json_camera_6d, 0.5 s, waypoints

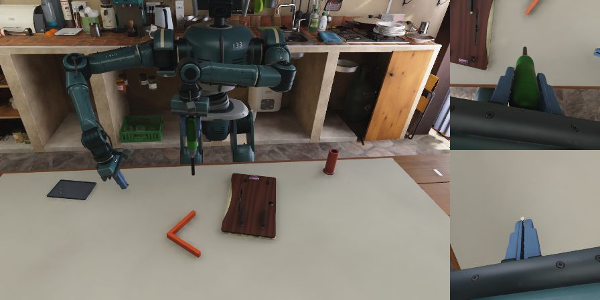R -368 126 1103, 27 78 57, 6 57 -82, 2. L -109 -56 988, -2 83 55, -99 -8 8, 33. Base. Camera 1543, 2 -83 -55
{"right": {"position": [-0.368, 0.126, 1.103], "rotation": [0.960, -0.256, -0.114, 0.057, 0.574, -0.817], "gripper": 0.002}, "left": {"position": [-0.109, -0.056, 0.988], "rotation": [-0.107, 0.546, -0.831, -0.994, -0.079, 0.076], "gripper": 0.033}, "base": [0.000, 0.000, 0.000]}

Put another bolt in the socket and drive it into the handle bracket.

{"right": {"position": [-0.245, 0.125, 1.103], "rotation": [0.814, -0.515, -0.268, 0.084, 0.562, -0.823], "gripper": 0.000}, "left": {"position": [-0.109, -0.052, 0.992], "rotation": [-0.107, 0.547, -0.830, -0.994, -0.078, 0.077], "gripper": 0.000}, "base": [0.000, 0.000, 0.000]}
